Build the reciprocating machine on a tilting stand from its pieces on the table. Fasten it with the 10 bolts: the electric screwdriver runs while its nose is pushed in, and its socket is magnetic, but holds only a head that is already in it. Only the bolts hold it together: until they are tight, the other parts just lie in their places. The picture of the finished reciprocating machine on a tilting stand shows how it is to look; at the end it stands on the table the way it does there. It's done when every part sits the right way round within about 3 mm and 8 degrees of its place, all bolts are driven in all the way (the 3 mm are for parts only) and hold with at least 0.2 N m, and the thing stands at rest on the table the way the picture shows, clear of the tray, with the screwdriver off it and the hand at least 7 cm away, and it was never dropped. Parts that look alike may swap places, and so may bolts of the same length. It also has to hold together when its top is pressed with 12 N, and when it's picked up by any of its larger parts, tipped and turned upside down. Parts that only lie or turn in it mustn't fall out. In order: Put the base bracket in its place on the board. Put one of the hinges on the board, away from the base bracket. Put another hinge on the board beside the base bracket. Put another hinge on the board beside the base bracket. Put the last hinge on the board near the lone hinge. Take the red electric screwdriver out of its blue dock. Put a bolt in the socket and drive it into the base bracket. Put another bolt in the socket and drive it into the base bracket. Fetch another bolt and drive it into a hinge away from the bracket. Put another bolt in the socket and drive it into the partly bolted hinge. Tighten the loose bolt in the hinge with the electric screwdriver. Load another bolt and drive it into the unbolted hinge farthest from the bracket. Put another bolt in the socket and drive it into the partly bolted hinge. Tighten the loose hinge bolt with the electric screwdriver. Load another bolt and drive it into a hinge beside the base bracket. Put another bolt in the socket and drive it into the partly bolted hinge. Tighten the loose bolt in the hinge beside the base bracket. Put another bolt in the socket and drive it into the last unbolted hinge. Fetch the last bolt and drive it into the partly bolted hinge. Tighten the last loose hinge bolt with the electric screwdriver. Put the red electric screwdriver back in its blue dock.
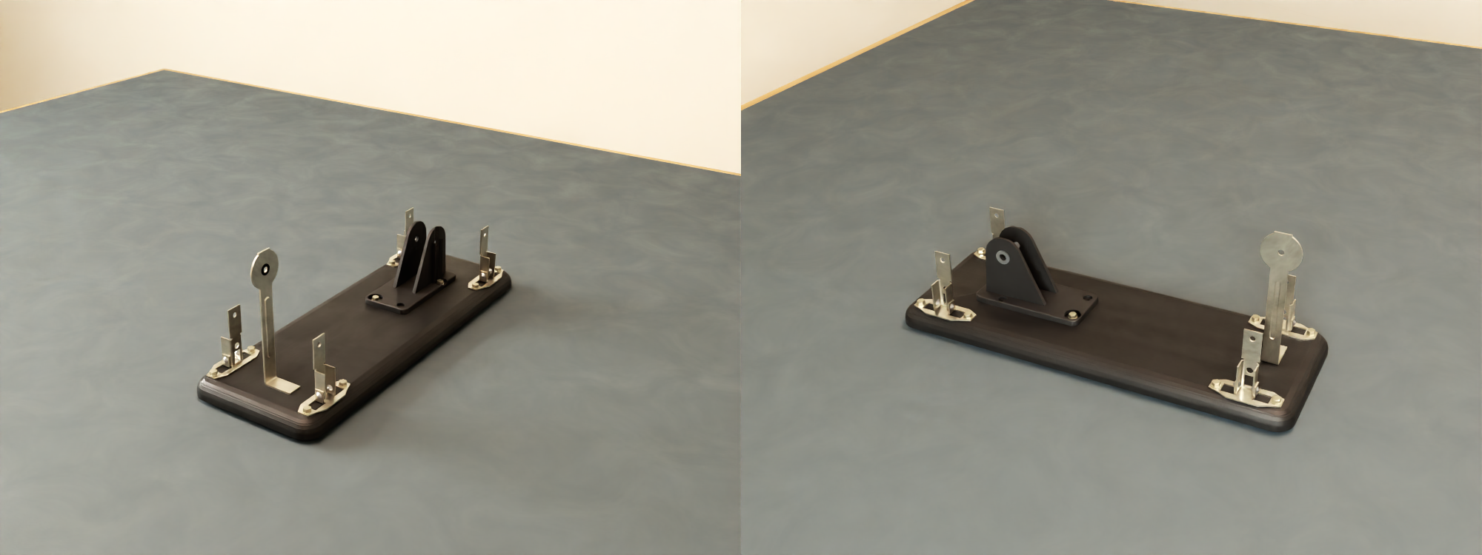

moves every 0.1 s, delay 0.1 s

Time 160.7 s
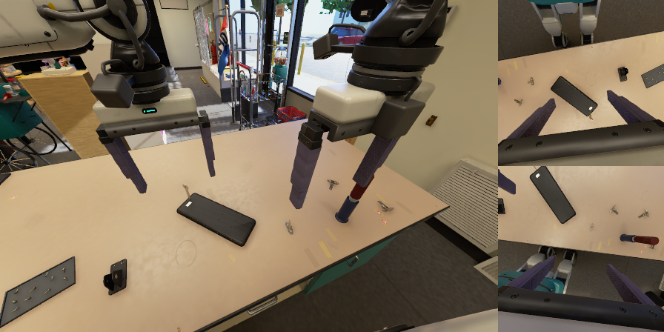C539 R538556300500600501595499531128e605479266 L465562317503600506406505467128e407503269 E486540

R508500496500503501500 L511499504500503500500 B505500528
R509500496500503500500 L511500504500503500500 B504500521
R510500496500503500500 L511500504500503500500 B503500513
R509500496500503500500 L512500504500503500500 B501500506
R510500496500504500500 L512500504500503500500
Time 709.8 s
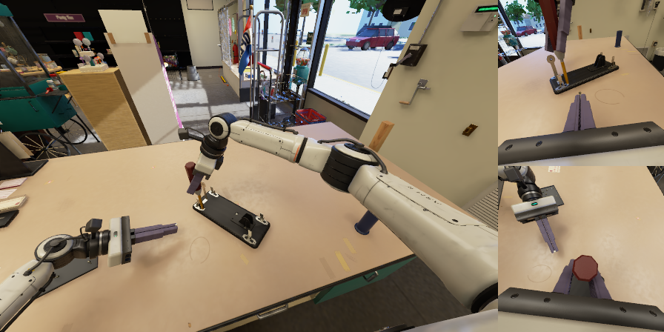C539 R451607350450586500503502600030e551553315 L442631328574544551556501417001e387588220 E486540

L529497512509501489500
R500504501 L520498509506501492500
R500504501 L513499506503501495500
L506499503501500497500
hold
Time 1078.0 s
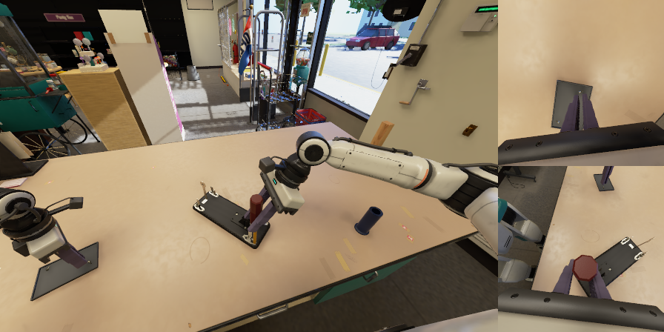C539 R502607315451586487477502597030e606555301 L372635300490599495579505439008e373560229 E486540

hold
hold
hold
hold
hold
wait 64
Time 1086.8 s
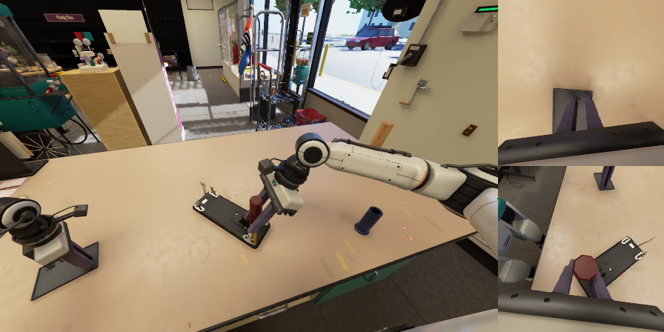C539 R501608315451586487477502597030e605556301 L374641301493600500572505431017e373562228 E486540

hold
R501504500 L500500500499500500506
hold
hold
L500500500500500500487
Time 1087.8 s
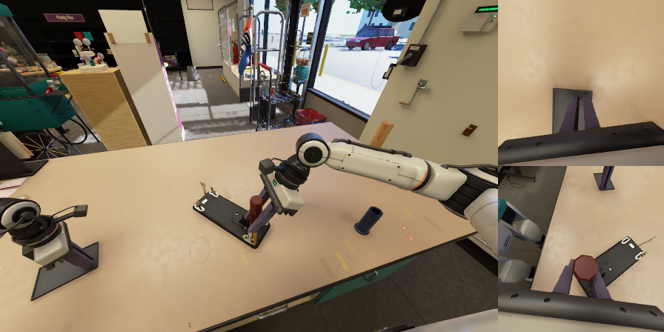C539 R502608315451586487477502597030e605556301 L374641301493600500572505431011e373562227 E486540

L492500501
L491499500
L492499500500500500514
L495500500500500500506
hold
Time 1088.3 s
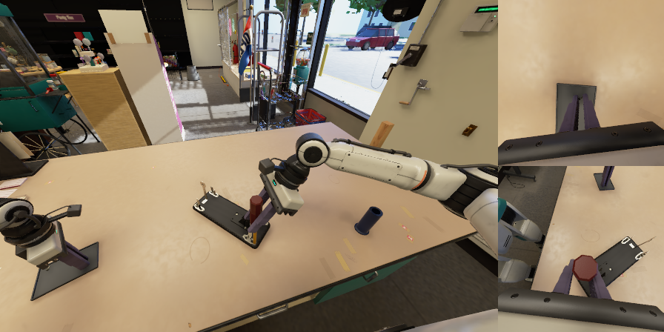C539 R502608315451586487477502597030e605556301 L370641301493600500572505431011e373562227 E486540

hold
hold
hold
hold
hold
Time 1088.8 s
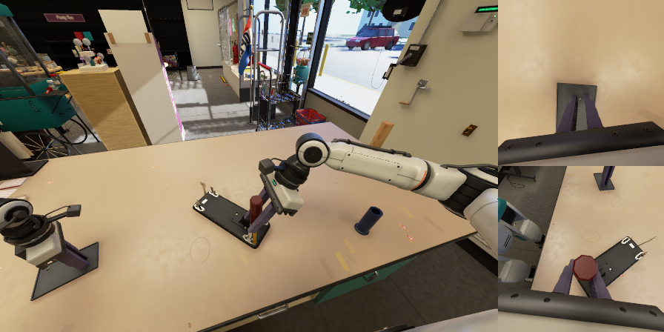C539 R502608315451586487477502597030e605556301 L370641301493600500572505431017e373562227 E486540

hold
hold
hold
hold
hold
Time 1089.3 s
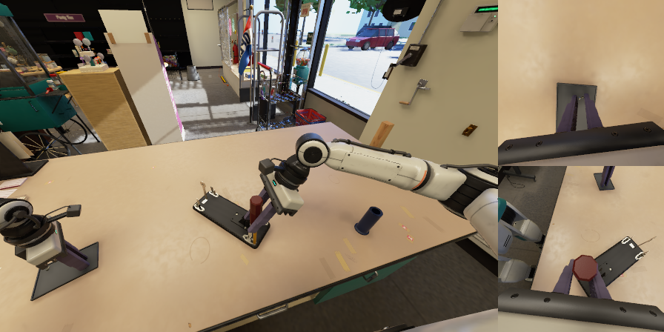C539 R502608315451586487477502597030e605556301 L370641301493600500572505431017e373562227 E486540

hold
hold
R500501500
R500500499
R500499499
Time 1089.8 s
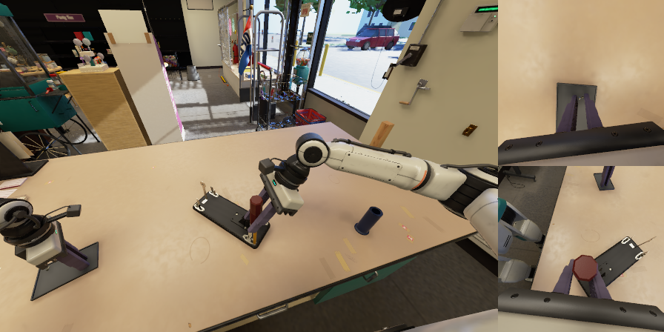C539 R502608315451586487477502597030e605556301 L370641301493600500572505431017e373562227 E486540

R501499500
hold
hold
hold
hold
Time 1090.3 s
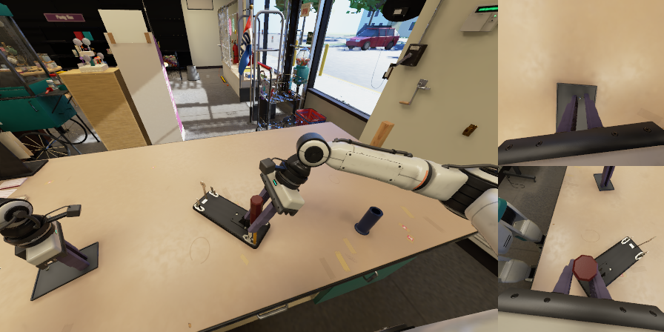C539 R502607315451586487477502597030e606556301 L370641301493600500572505431017e373562227 E486540

hold
hold
hold
hold
hold
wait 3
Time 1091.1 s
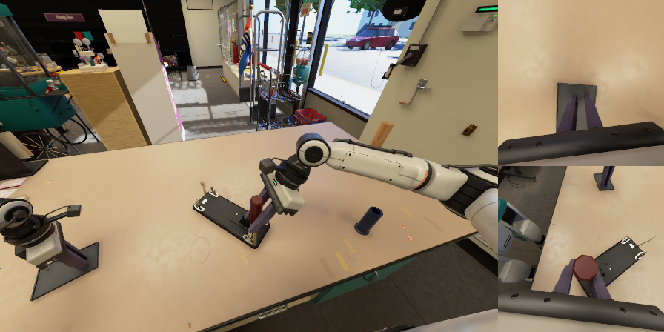C539 R502607315451586487477502597030e606556301 L370641301493600500572505431017e373562227 E486540

hold
hold
hold
hold
hold
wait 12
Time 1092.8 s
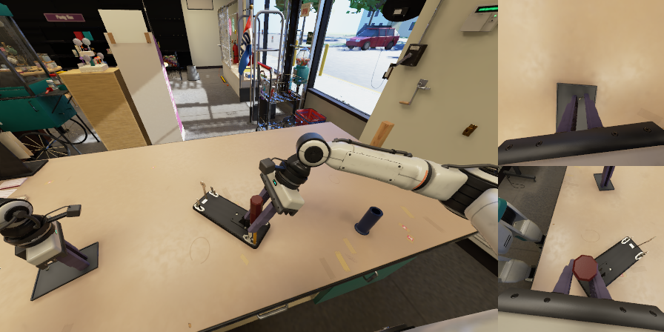C539 R502607315451586487477502597030e606556301 L370641301493600500572505431017e373562227 E486540

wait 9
R500500499 L500497500500497500492
R500501499 L500491500500491499500
R500502499 L501490499500481499500
R500503500 L502494499500470500500
R500504500 L502497499499463500500
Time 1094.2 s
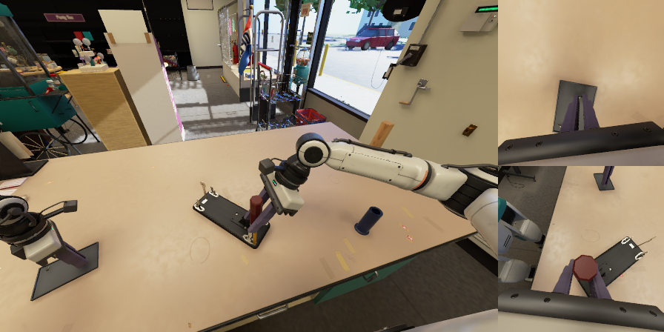C539 R502608315451586487477502597030e605556301 L370639301494600500579505439009e373561227 E486540

R500505500 L502498499499461499500
R500505499 L502498499499461499500
L503498499498461499500
R500504499 L503498500498461499500
R500504500 L503498500498461500500
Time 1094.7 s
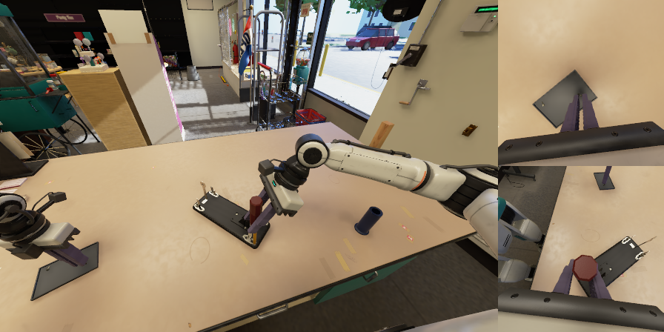C539 R502608315451586487477502597030e605556301 L373637299498600494599503513008e373562227 E486540

L502497500498462500500
L502498500498465500500
L502499500499469500500
R500504499 L501499500499474500500
L501499500499480500500
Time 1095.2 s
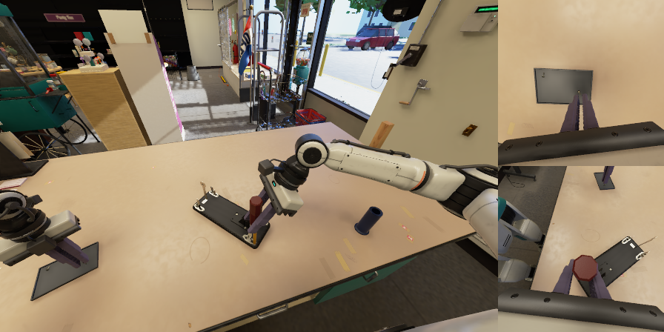C539 R501608315451586487477502597030e605556301 L376636299504600492568504574008e374563228 E486540

L501499500499486500500
L500499500499492500500
L500500500
hold
hold
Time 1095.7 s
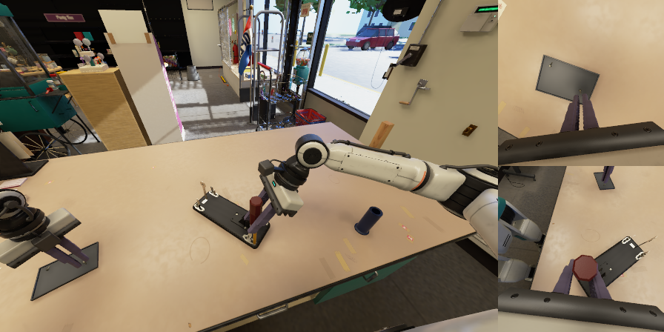C539 R501608315451586487477502597030e605556301 L377635299506599491548505587008e374564228 E486540

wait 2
R500503500
R500501499
R500499499
hold
R500500500
hold
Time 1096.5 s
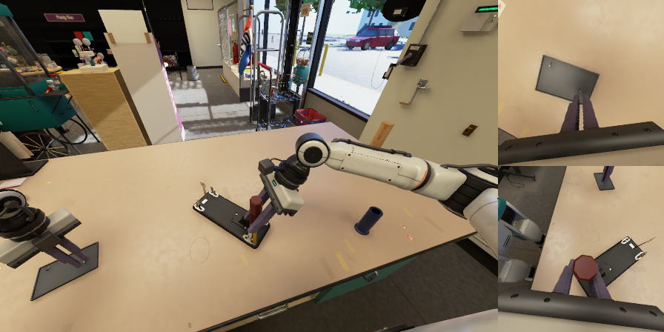C539 R502608315451586487477502597030e605556301 L377635299506599491549505587008e374564228 E486540

hold
hold
hold
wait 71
L500501500
R500499499499499500500 L501505500500499500500
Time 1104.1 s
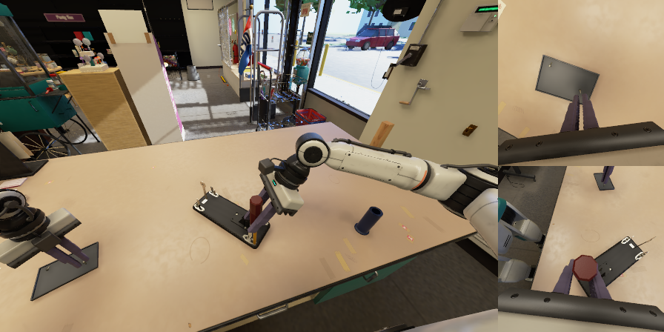C539 R502608315451586487477502597030e605556301 L377635299506599491549505587008e374564228 E486540

R500498499 L501509499500498500500
R500497499 L501510499500498500500
R500496499500499500500 L501508500
R501495499500497500500 L500506500
R501495499499497500500 L500504499500499500500
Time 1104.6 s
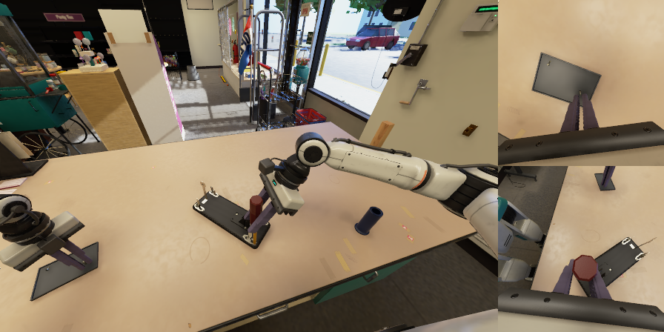C539 R502607315451586486476501597030e605556301 L377639299506599491546505588008e375565228 E486540

R500498501499500500500 L500504499
R499499502500503500500 L500503500
R500499501501505500500 L499503500
R500498500501504500500
R500498500500500500500 L500501500
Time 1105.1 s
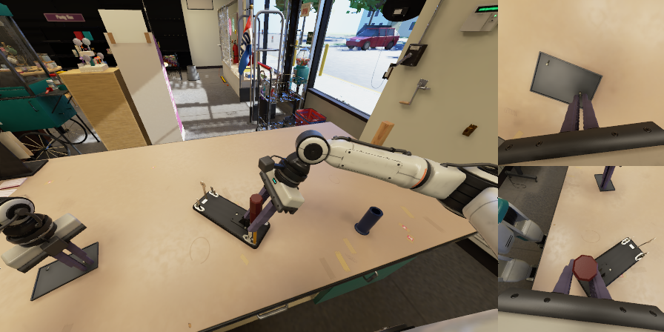C539 R502606315451586487477502597030e605555301 L377641298507599491546505589008e375566228 E486540

R500498500500497500500e500496501 L500501500500500500503
R500496500 L500501500500500500503
R500495501 L500501500500500500503
L500501500500500500503
L500501500500500500496
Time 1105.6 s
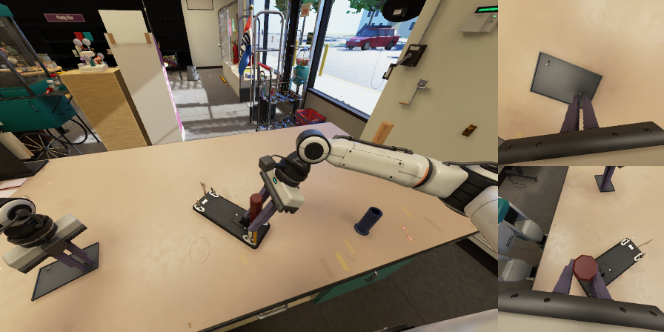C539 R502606315451586486476502597030e605555302 L377641299506599491546505589008e375566228 E486540

R500499500 L500501500500500500489
hold
hold
hold
hold
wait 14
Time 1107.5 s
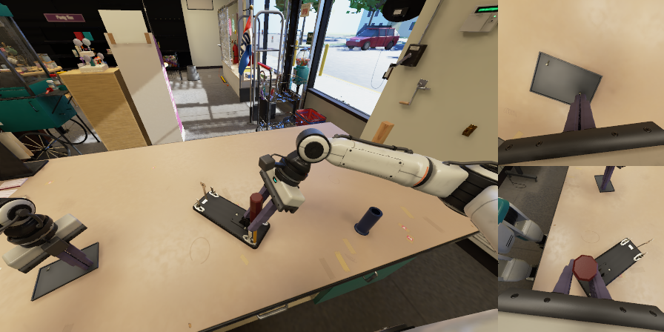C539 R502605315451586486476502597030e605554302 L377641299506599492546505589001e375566228 E486540

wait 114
R500498500 L500500500
R500488500 L501490501501502500500
R500477500 L505478502502504500500
R497471501 L522480505508513500500
R491471505 L540490508515524500500
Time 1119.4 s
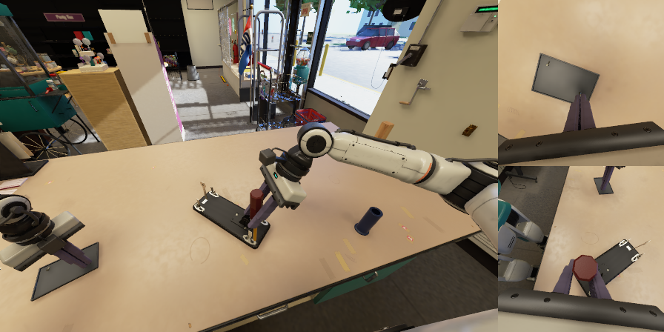C539 R502600315451586486476502597030e605553302 L378637299506600493548503587001e374564227 E486540

R482483511500501500500 L549496509518529499500
R475498516 L551498509519530499500
R482513512 L551499509520530499500
R494522505 L551499508520529498500
R500522500 L553499509521528499500
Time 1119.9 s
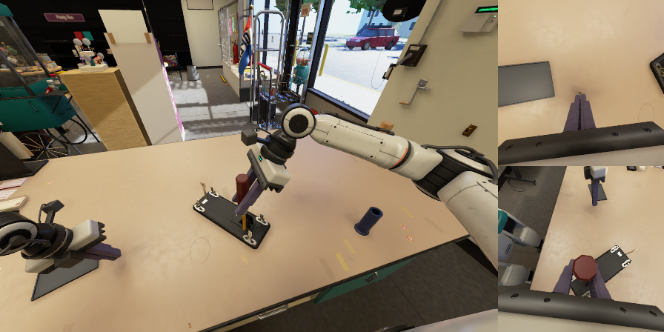C539 R493594320452586486476502597030e595552308 L400635303508598519583483554001e372563216 E486540

R500518499 L554499509522527499500
R500512500e502502499 L554499509522526499500
R501507500 L553498510523524499500
R501503500 L553497510524523498500
L553497508525522498500
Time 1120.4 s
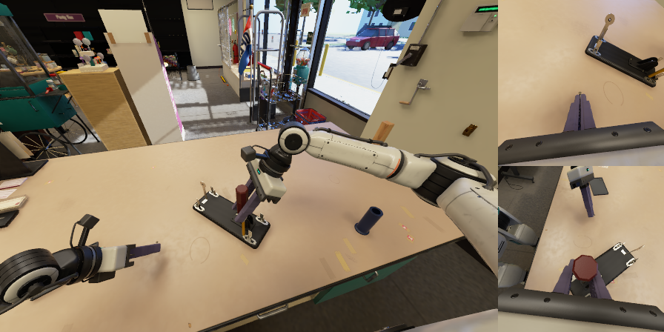C539 R493604321451586487477502597030e596555307 L431634310529581551595472490001e373566211 E486540

L552497507526519498500
L551496507526517497500
L550495507526515497500
L548495506525512497500
L542495505522509497500
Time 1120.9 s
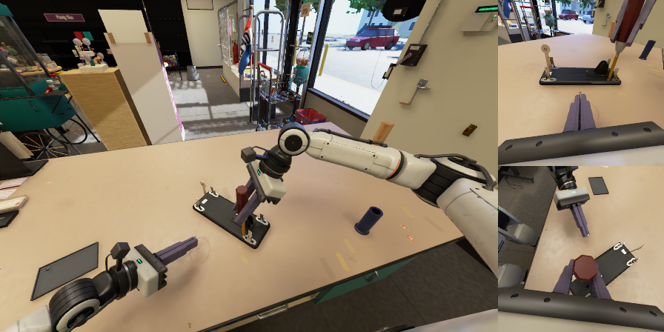C539 R493605321451586487477502597030e596555307 L458632315552553567584484448001e379578212 E486540

L535496504518507497500
L525497503513505498500
L517497502508503499500
L509498501504502499500
hold
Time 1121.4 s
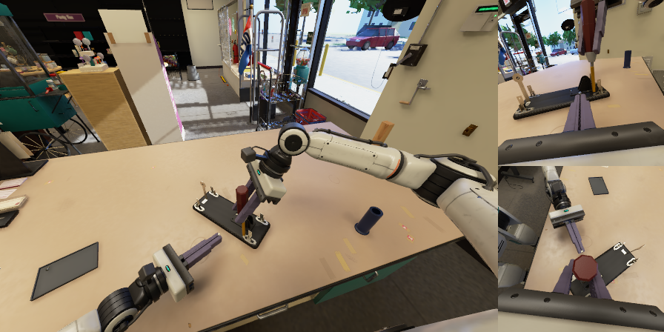C539 R493604321451586487477502597030e596555307 L478630319564524573575502434001e386587218 E486540

L500500500
hold
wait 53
R500501500
R500503500
R501504500
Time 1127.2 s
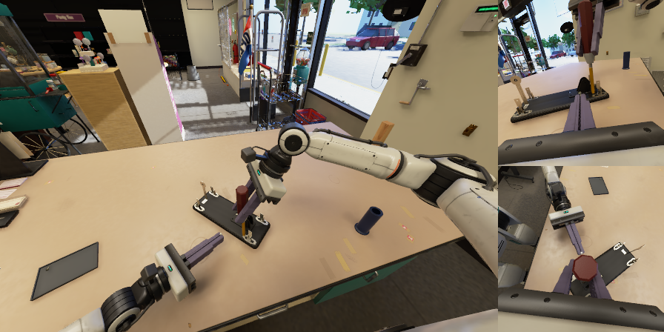C539 R493605321451586487477502597030e596555307 L479630319565523573574502433001e386587219 E486540

R501503500
R500502500
R500502500
hold
R500501499
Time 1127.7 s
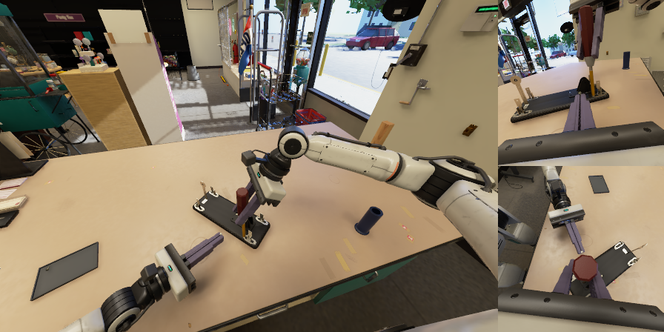C539 R493607321451586487477502597030e596556307 L479630319565523573574502433001e386587219 E486540

R500501499
R500502500
R500504500
R500505500
hold
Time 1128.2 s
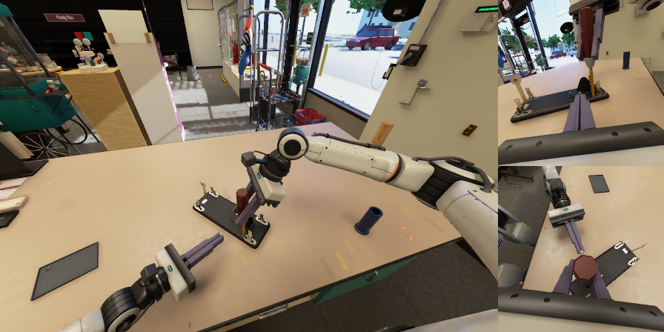C539 R493608321451586487477502597030e596556307 L479630319565523573574502433001e386587219 E486540

hold
hold
hold
hold
hold
